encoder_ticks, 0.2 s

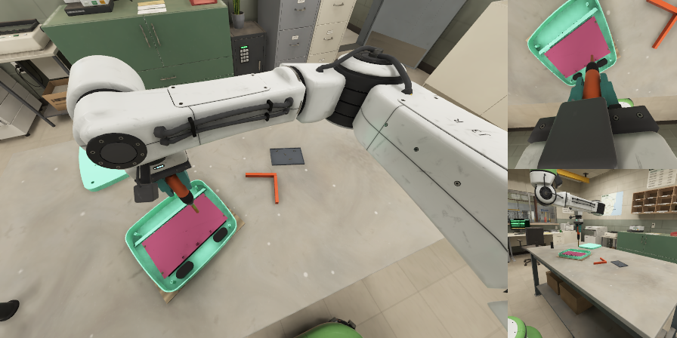R joints 17 82 -87 115 84 -96 91, 747 270 1044, -1 0 -100, 11 -99 0, 30. Torso joints 487. Base. Head -20 56. Camera 509 171 1396, 52 -19 -83, -34 -94 0
2236,2981,1058,3356,3009,956,3089,30,487,0,0,2048,1822,2686

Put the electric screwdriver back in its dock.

2202,2990,1055,3327,3012,968,2897,0,489,0,0,2048,1823,2686
